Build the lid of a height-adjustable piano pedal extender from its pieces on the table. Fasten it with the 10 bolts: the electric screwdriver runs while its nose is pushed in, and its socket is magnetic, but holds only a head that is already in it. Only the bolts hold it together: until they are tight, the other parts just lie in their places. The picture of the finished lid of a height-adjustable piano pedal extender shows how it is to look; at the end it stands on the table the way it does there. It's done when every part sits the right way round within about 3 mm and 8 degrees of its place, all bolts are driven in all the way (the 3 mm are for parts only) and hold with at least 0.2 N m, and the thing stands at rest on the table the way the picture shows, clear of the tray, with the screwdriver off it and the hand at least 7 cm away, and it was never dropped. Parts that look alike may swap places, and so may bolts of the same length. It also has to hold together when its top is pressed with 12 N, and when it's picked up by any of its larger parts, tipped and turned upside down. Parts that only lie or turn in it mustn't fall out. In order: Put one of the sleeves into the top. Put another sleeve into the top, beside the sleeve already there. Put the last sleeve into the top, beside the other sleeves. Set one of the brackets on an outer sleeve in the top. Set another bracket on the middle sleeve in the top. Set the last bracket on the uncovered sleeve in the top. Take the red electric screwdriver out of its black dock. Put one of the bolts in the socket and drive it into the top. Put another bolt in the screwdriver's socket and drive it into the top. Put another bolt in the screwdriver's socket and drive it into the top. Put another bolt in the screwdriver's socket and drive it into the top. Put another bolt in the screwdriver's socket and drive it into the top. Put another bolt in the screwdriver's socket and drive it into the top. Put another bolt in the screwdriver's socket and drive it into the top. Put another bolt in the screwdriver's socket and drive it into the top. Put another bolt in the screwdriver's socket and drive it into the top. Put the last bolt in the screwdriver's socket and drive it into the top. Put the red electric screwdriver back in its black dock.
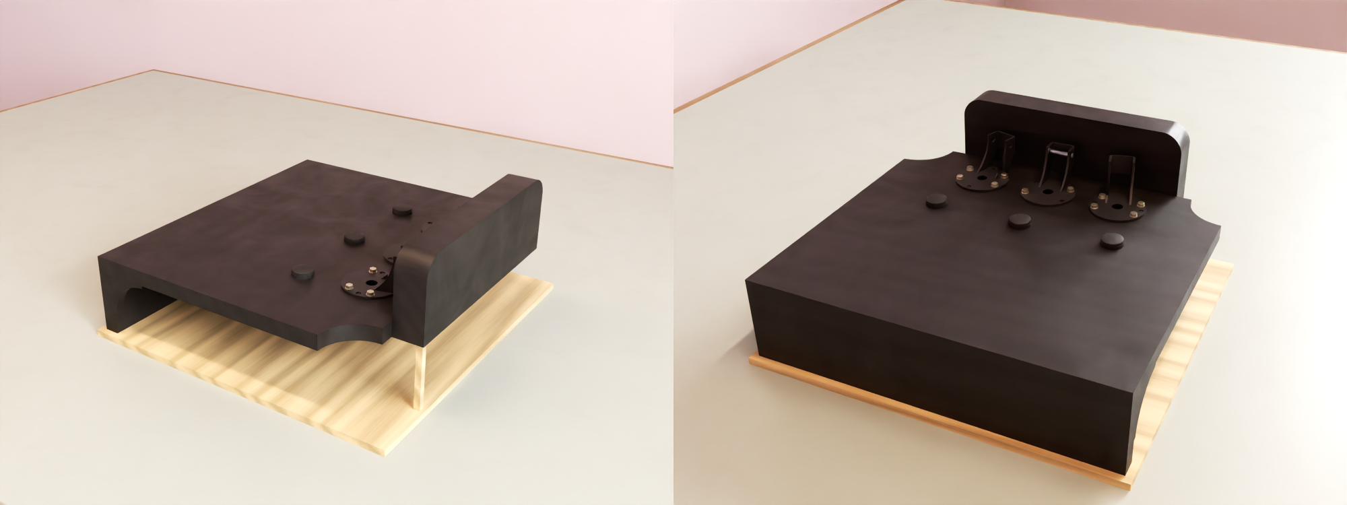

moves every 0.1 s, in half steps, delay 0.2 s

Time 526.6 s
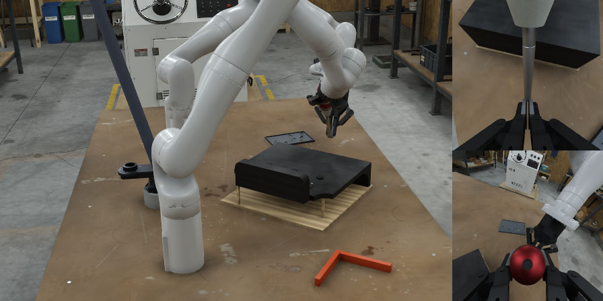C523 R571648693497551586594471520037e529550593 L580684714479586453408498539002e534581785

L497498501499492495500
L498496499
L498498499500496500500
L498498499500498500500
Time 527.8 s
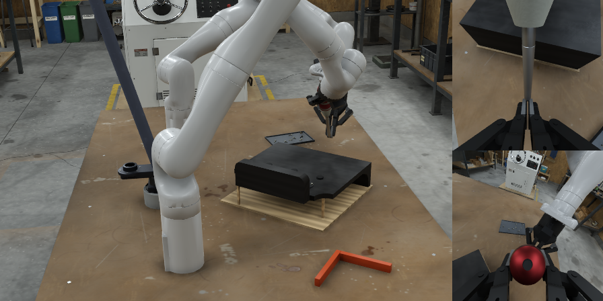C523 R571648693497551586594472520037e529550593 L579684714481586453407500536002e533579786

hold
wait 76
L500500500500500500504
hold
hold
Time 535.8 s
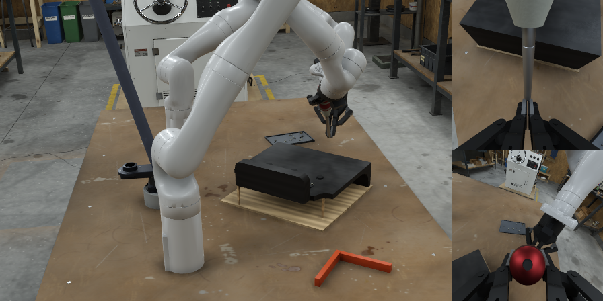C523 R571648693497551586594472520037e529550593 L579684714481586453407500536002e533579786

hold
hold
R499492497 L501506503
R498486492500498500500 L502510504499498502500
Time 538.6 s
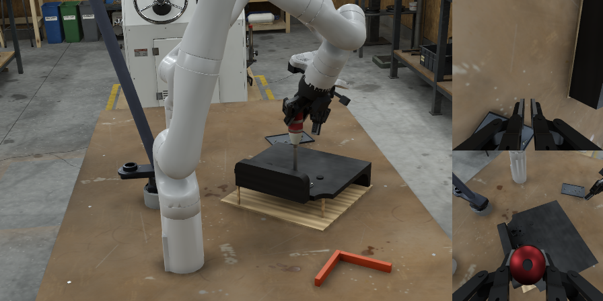C523 R542639628469582549585500553037e501533576 L571688735479591465451459423010e529565773

L488496521512468511500
L486496520511468513500
L490496517511468513500
R500500500 L489498519512466511500
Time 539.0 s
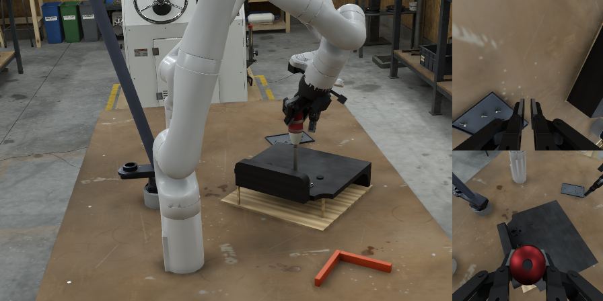C523 R542639628469582549585500553037e501533576 L568688739479592467477463410010e527561770

L490498517512466511500
L487498518512468511500
L487498518512468511500
L487498518512466511500
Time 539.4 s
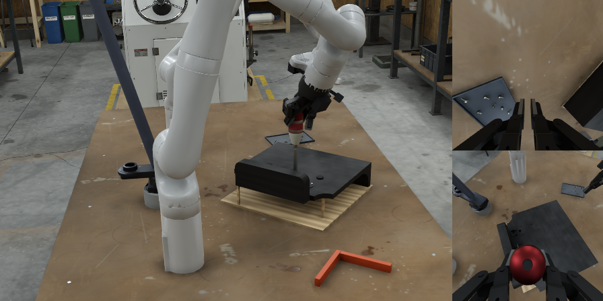C523 R542639628469582549585500553037e501533576 L565687743478593470503470405010e526559766

L487500515512466511500
L486502517512468511500
L488504516513468510500
L488504516513466510500
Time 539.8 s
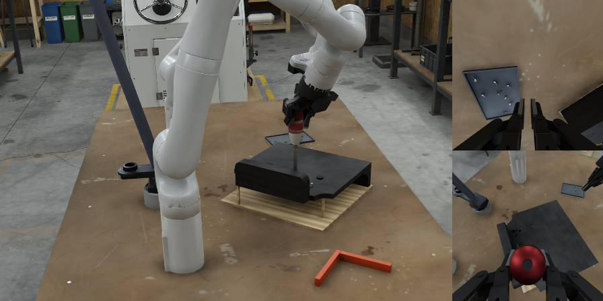C523 R542639628469582549585500553037e501533576 L563687747478593473529480407010e525557763

L490508513513466510500
L490512513512466511500e507502492
L493518512511470509500
L494520510509474508500
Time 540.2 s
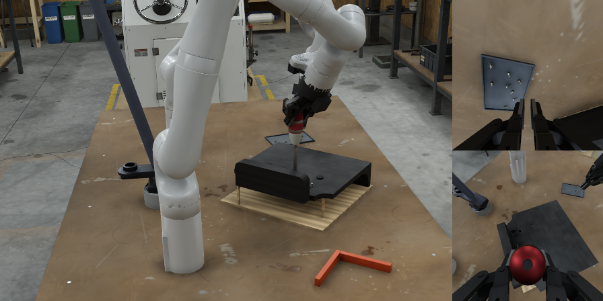C523 R542639628469582549585500553037e501533576 L560688750477594476553491416010e526556760

L497522505508480507500
L497524501505486503500
L499522502
L500518500
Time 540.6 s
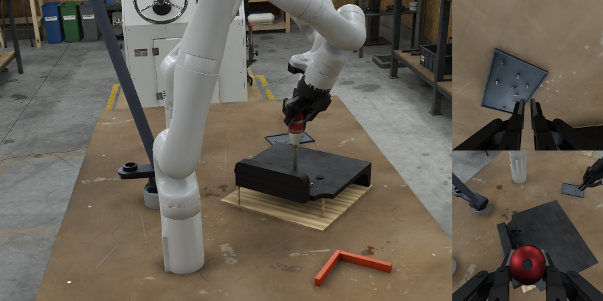C523 R542639628469582549585500553037e501533576 L559693752476594477568499427010e528557758

L501510498
L499506497
hold
hold
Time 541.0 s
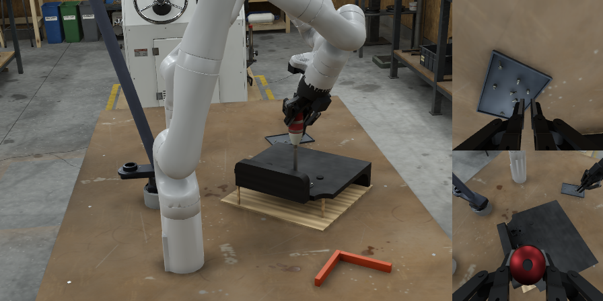C523 R542639628469582549585500553037e501533576 L559696752477595477569500428010e530559759

hold
hold
hold
hold
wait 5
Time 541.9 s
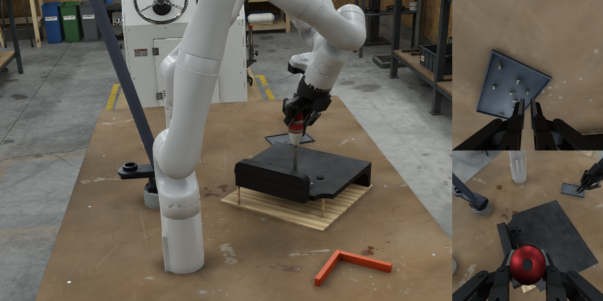C523 R542639628469582549585500553037e501533576 L559696752477595478569500427010e530559759

hold
hold
hold
hold
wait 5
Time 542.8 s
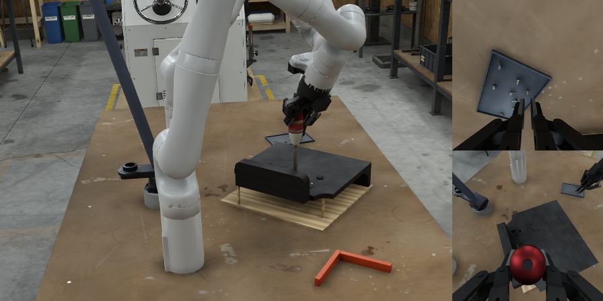C523 R542639628469582549585500553037e501533576 L559696752477595478569500427010e530559759

hold
hold
hold
hold
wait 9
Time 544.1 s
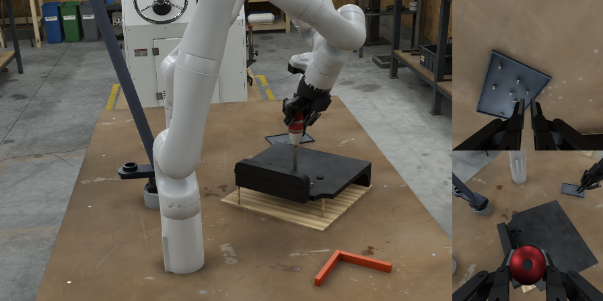C523 R542639628469582549585500553037e501533576 L559696752477595478569500427010e530559759

hold
hold
hold
hold
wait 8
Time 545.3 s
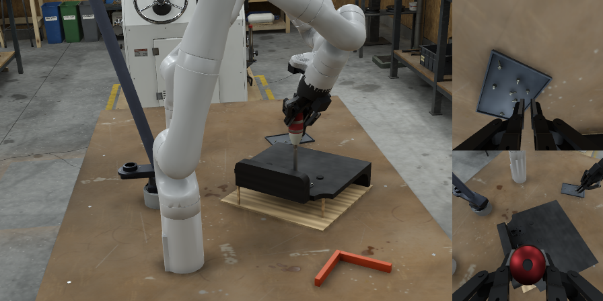C523 R542639628469582549585500553037e501533576 L559696752477595478569500427010e530559759

hold
hold
hold
hold
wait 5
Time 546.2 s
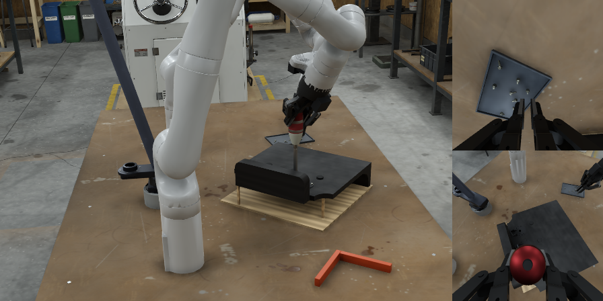C523 R542639628469582549585500553037e501533576 L559696752477595478569500427010e530559759

hold
R501498498
R501500498
R502502497
R500504496
R503504495
R502504497
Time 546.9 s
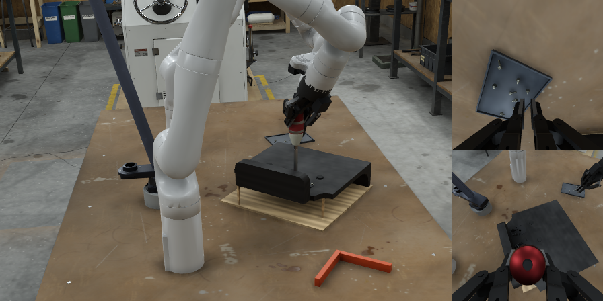C523 R542640628469582549585500553037e501533576 L559696752477595478569500427010e530559759

R503504499
R500504500
R500504500
R499504502
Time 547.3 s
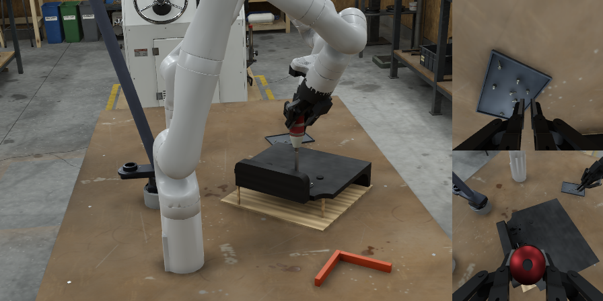C523 R543641627469582549585500553037e502534576 L559696752477595478569500427010e530559759

R500504500
hold
hold
hold
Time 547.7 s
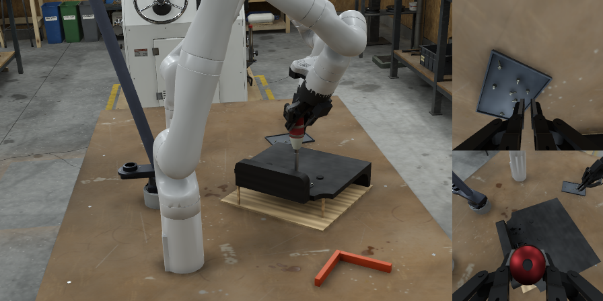C523 R543643628469582549585500553037e503534576 L559696752477595478569500427010e530559759

hold
hold
hold
R500500500
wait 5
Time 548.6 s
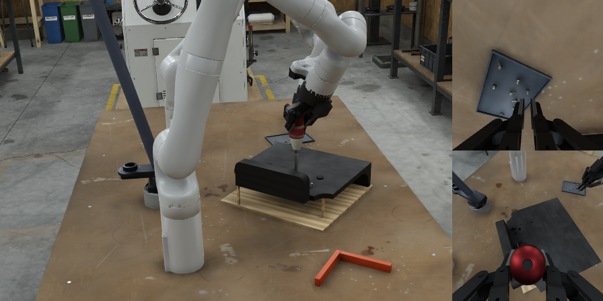C523 R543643628469582549585500553037e503534576 L559696752477595478569500427010e530559759

R500500500
R500502500
R500504500
R500508500
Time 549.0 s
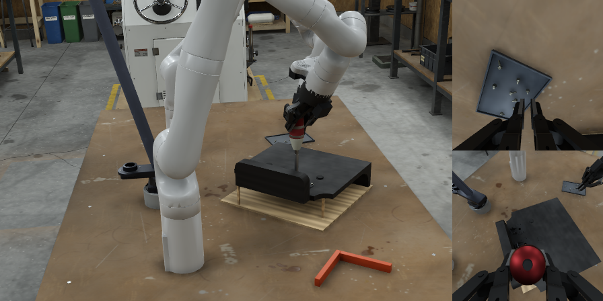C523 R543643628469582549585500553037e503534576 L559696752477595478569500427010e530559759

R500510500
R500510500
R500510500
hold
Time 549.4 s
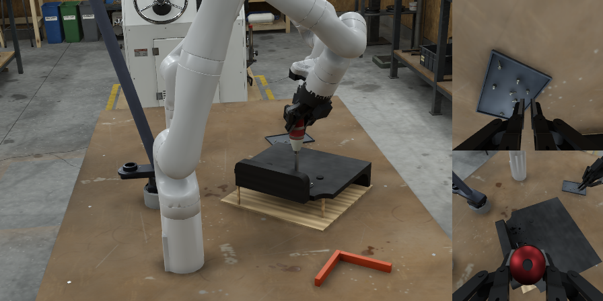C523 R543643628469582549585500553037e503534576 L559696752477595478569500427010e530559759

hold
R500508500
hold
R500508500
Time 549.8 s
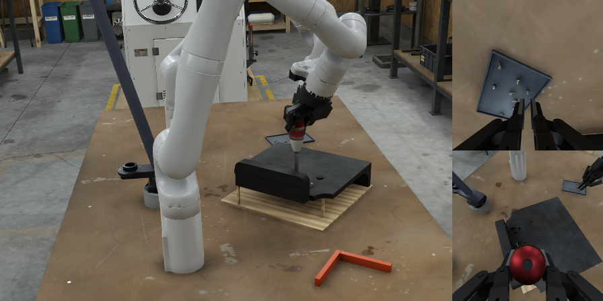C523 R543644628469582549585500553037e504534576 L559696752477595478569500427010e530559759

hold
R499510502
hold
Re504502509
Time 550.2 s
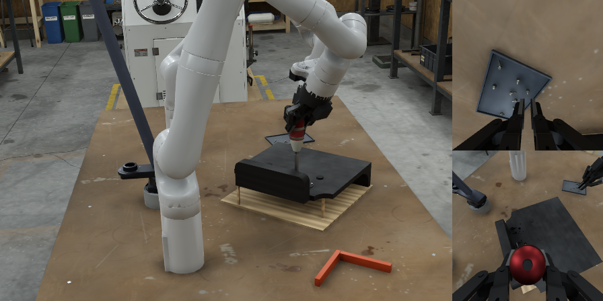C523 R543644628469582549585501553037e504534576 L559696752477595478569500427010e530559759

R500508500
hold
hold
hold
